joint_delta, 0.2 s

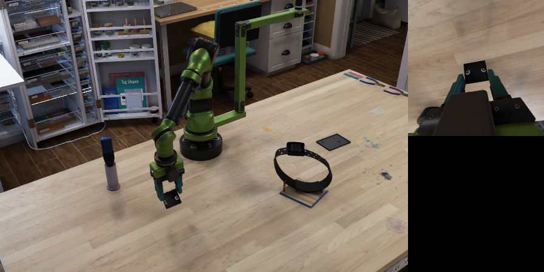R joints 20 30 -36 105 2 65 -78, 264 -296 847, -5 5 -100, -8 -100 -4, 54. Camera 1307 -844 1757, -72 47 -52, 56 83 -3

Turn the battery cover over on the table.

R439584481425366608546497
